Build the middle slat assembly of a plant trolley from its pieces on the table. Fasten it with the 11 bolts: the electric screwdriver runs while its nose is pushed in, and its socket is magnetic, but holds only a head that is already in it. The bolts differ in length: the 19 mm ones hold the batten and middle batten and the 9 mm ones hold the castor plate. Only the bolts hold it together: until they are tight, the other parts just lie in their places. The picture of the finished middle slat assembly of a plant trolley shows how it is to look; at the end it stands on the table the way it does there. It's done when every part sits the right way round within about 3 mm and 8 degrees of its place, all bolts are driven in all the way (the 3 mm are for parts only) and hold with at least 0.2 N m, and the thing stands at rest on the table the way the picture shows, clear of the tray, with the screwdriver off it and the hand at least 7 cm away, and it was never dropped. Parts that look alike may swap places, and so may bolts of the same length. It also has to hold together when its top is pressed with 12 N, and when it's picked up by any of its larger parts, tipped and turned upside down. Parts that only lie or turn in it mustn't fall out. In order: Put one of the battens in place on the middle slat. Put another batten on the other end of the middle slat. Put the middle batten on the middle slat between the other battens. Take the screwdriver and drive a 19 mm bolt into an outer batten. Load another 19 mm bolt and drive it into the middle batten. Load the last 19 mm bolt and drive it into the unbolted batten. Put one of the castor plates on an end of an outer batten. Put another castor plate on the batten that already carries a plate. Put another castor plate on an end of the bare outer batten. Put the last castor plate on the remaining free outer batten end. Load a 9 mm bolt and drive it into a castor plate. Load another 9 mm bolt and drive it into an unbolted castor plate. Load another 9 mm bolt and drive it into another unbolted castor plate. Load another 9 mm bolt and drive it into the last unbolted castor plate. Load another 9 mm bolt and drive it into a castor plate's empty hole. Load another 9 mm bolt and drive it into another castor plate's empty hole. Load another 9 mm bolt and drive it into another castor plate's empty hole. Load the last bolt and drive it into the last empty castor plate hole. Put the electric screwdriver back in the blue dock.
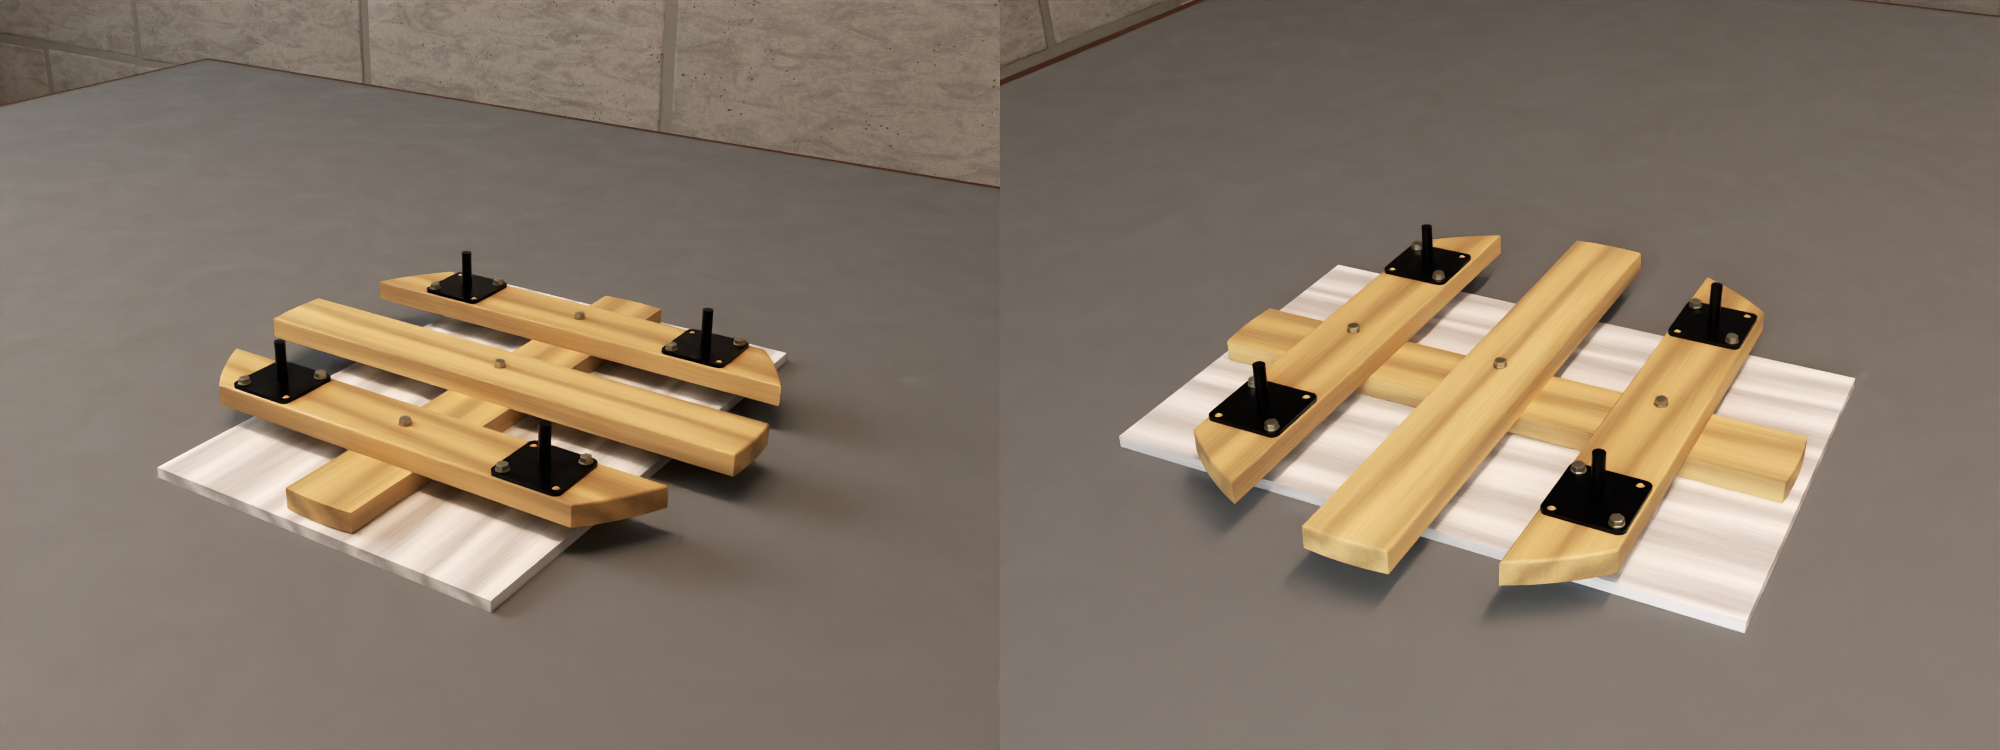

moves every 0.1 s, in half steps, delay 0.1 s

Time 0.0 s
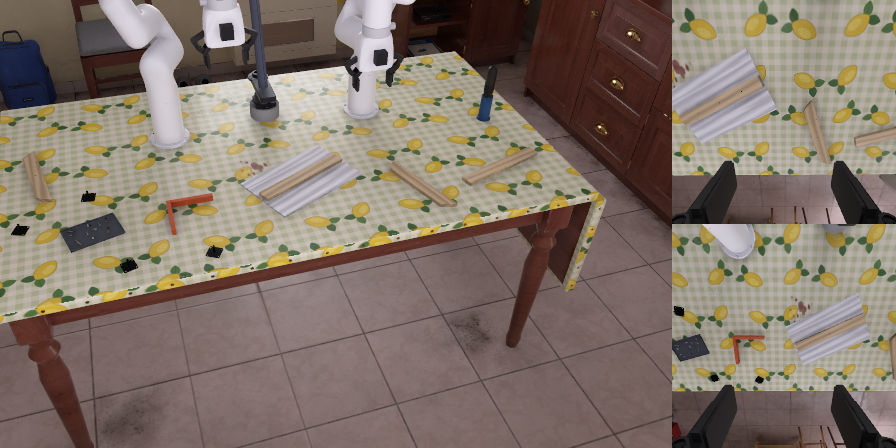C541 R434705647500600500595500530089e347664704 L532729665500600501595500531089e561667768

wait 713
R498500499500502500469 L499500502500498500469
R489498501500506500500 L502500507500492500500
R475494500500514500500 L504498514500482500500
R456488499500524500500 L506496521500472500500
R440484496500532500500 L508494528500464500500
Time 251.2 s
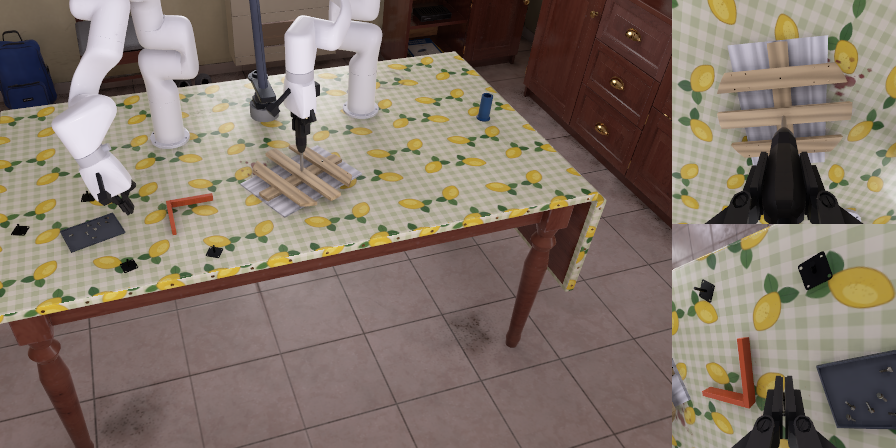C541 R373781592540591495409539485001e372664679 L482755651501600500438500578031e525661743

R560490529527526494500
R561492532526526496500
R559492531526528496500
R562490530526528496500
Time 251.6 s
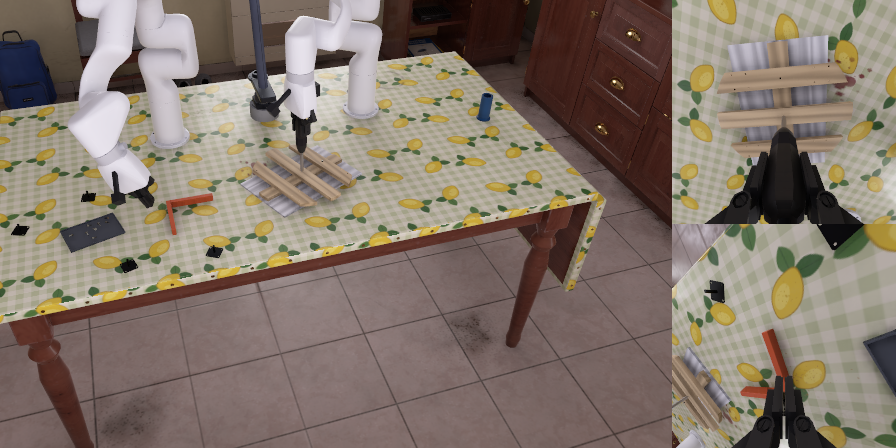C541 R385779598544590504410543511001e373663682 L482755651501600500438500578031e525661743

R560492529528526496500
R560492529528526498500 L499512502
R560492529527526500500
R559490531529526501500
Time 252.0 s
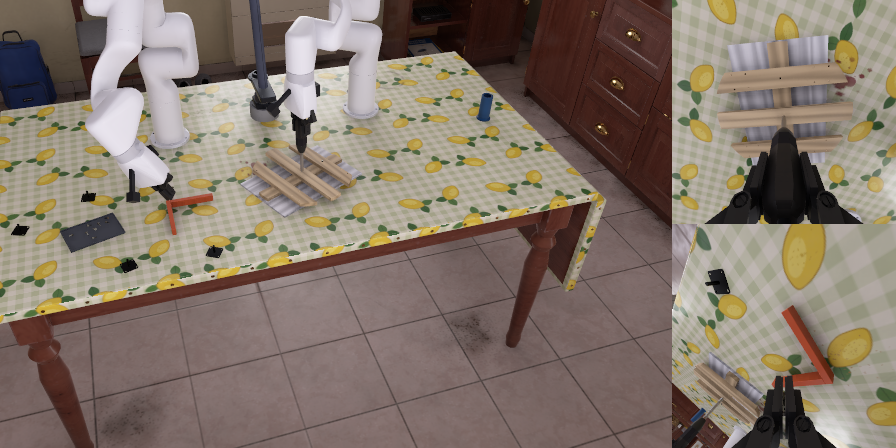C541 R397777604547588512416540536001e375663684 L482756651501600500438500578031e525661743

R559492531529524501500
R560492529529526501500 L501510503
R560492529529524501500
R560490529529524503500
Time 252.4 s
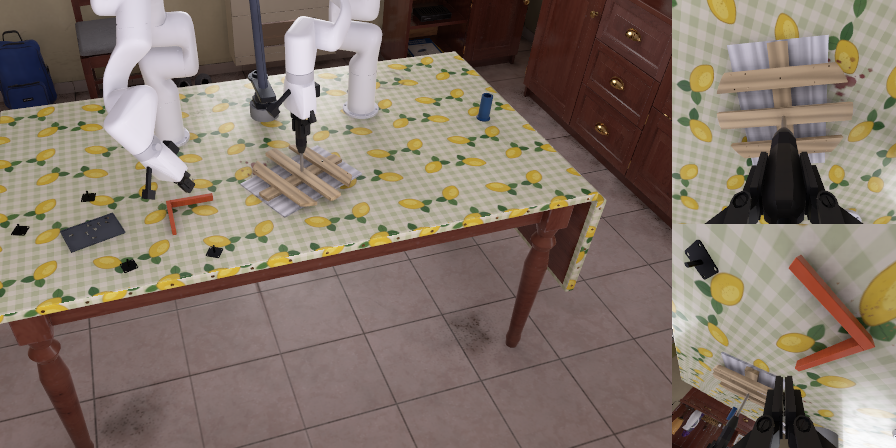C541 R408775609549585520423531556001e376662684 L482756651501600500438500578031e525661743

R560490529529526503500 L501510503
R562492530530524503500 L501512503
R559492531530524505500
R559492531528522505500
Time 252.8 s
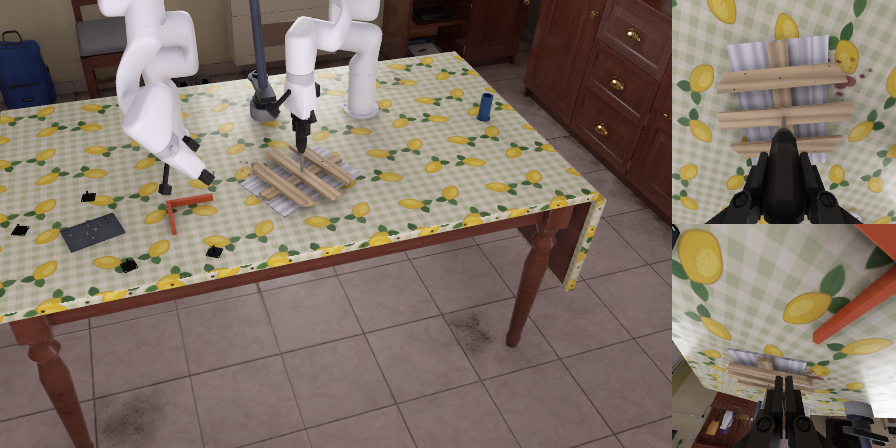C541 R421773615551581529434516573001e378663684 L482756651500600500438500578031e525661743

R556492530522518505500
R550496528516512503500
R537498522508506500500
R522500515
